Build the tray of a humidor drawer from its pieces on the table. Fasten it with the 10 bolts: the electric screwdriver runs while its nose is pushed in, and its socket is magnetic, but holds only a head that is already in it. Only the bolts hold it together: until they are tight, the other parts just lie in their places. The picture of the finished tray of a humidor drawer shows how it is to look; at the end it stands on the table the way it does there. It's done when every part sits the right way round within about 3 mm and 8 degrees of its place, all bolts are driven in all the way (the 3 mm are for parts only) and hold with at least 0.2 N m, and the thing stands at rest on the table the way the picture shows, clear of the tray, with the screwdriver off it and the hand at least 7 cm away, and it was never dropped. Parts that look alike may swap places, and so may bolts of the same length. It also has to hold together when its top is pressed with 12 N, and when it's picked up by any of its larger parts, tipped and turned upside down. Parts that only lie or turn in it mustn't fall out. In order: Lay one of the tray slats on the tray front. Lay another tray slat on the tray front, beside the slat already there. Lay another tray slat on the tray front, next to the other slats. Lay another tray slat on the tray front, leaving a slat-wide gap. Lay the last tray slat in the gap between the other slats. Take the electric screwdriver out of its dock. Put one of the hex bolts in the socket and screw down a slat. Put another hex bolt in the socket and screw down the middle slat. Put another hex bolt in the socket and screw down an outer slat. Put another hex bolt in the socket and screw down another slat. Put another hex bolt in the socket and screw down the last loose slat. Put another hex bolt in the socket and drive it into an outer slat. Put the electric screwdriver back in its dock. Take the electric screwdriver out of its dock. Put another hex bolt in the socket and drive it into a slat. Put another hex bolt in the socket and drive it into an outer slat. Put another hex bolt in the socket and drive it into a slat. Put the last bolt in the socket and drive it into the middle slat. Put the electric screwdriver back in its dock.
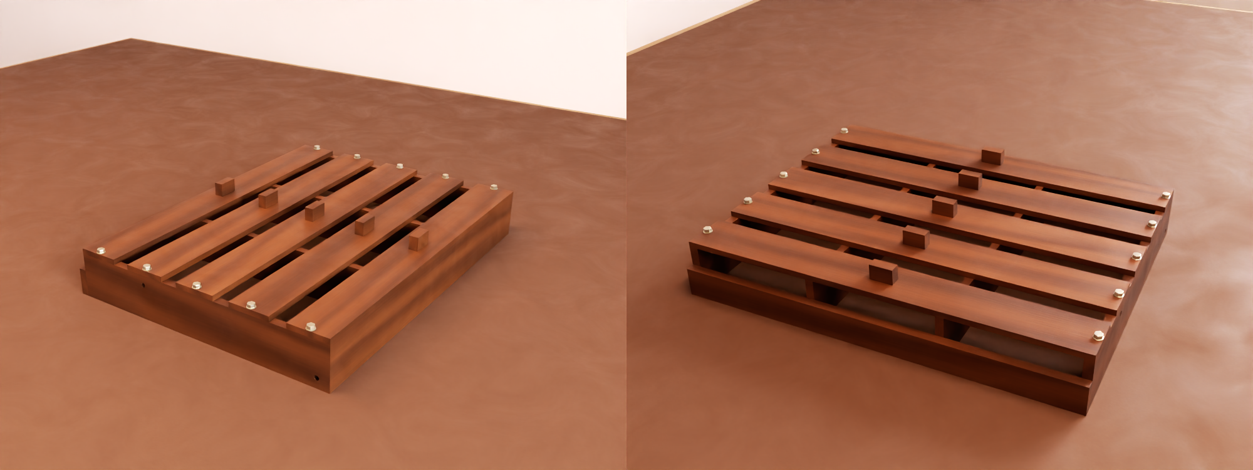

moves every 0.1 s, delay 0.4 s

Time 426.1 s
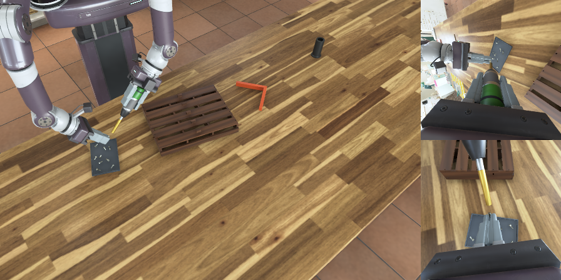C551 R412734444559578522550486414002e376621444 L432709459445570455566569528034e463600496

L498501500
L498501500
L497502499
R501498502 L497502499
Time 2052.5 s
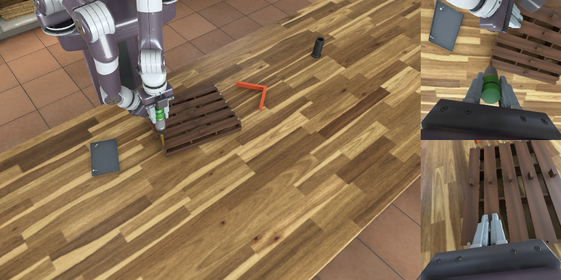C551 R454741484558574535552500414008e424629459 L460707445498600504586500551033e460602492

hold
hold
hold
hold
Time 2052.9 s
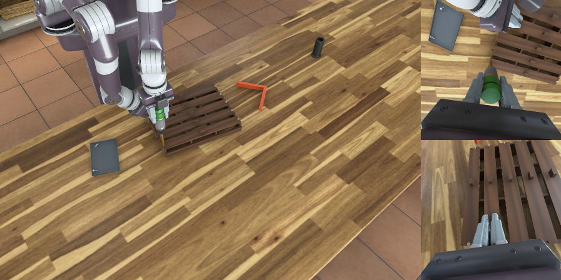C551 R454741484558574535552500414008e424629459 L460707445498600504586500551033e460602492

hold
hold
hold
hold
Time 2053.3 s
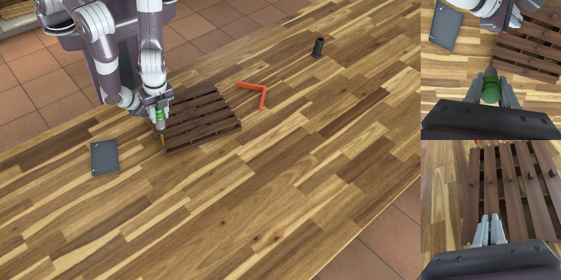C551 R454741484558574535552500414008e424629459 L460707445498600504586500551033e460602492

hold
hold
hold
hold
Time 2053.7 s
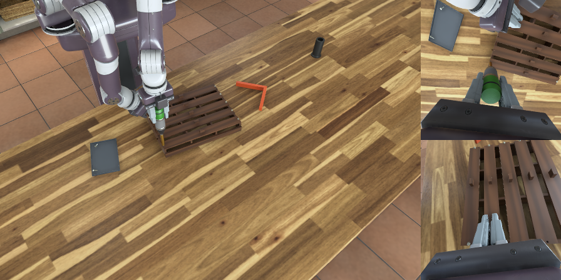C551 R454741484558574535552500414008e424629459 L460707445498600504586500551033e460602492

hold
hold
hold
hold
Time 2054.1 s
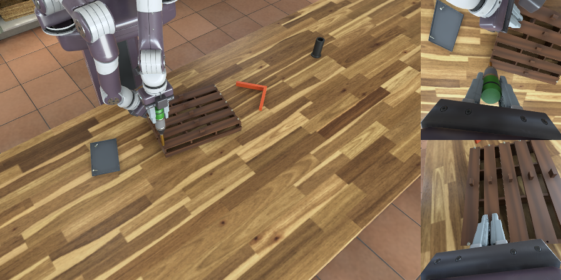C551 R454741484558574535552500414008e424629459 L460707445498600504586500551033e460602492

hold
hold
hold
hold
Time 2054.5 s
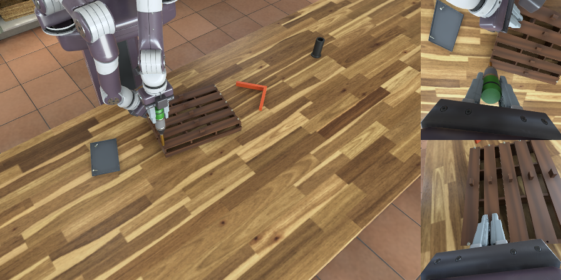C551 R454741484558574535552500414008e424629459 L460707445498600504586500551033e460602492

hold
hold
hold
hold
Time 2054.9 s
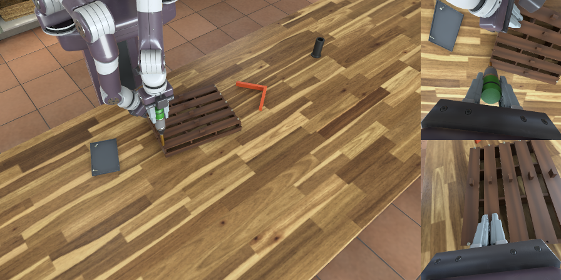C551 R454741484558574535552500414008e424629459 L460707445498600504586500551033e460602492

hold
hold
hold
hold
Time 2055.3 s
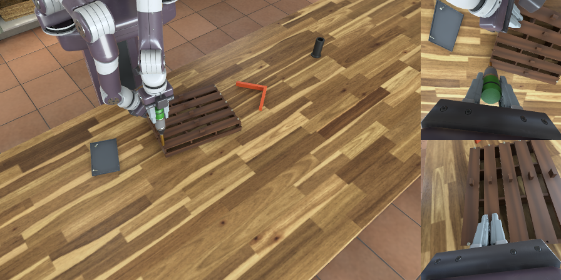C551 R454741484558574535552500414008e424629459 L460707445498600504586500551033e460602492

hold
hold
hold
hold
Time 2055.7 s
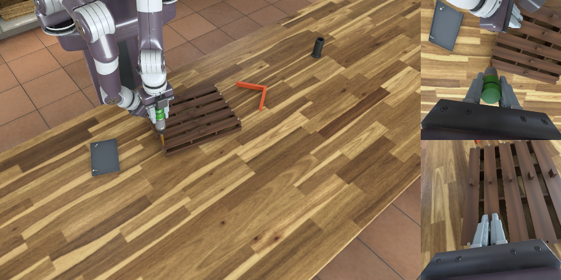C551 R454741484558574535552500414008e424629459 L460707445498600504586500551033e460602492

hold
hold
hold
L500502501
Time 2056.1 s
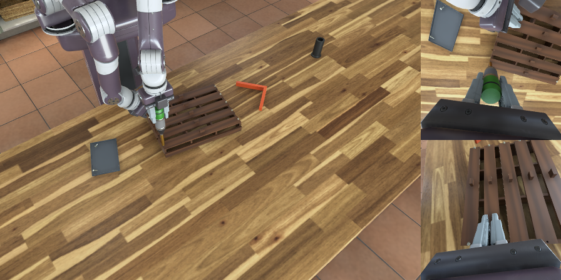C551 R454741484558574535552500414008e424629459 L460707445498600504586500551033e460602492

hold
hold
hold
hold
